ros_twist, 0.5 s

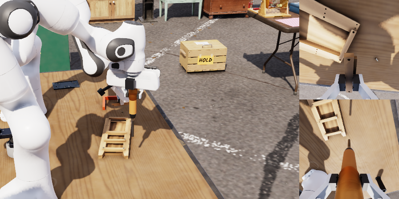R 450 -169 297, 0 1 -100, 87 -49 0, 34. L 472 154 115, 4 -1 -100, -14 99 -1, 10. Camera 111 -1511 940, 26 86 -43, 96 -28 2

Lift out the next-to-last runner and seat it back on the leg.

right_twist: {linear: {x: 0.000, y: 0.000, z: 0.000}, angular: {x: 0.00, y: 0.00, z: 0.00}}
right_gripper: {position: 0.000}
left_twist: {linear: {x: -0.064, y: -0.130, z: -0.089}, angular: {x: 0.00, y: -0.05, z: -0.74}}
left_gripper: {position: 0.006}
